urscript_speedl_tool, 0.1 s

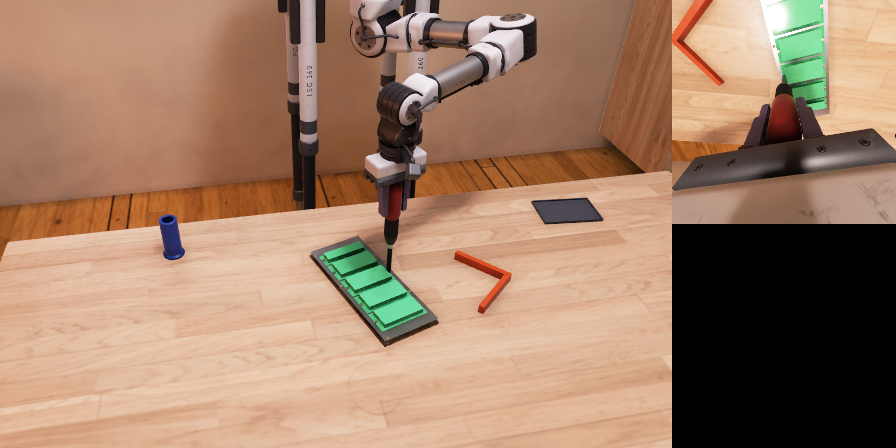R 116 704 1020, 0 100 1, -87 1 -49, 35. Base. Camera 894, 0 59 81, 100 0 0

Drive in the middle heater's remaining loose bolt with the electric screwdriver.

speedl(in_tool([-0.001, 0.001, 0.016, 0.00, 0.00, 0.00]), a=5)
rq_move(255)
set_base([0.000, 0.000, 0.00])
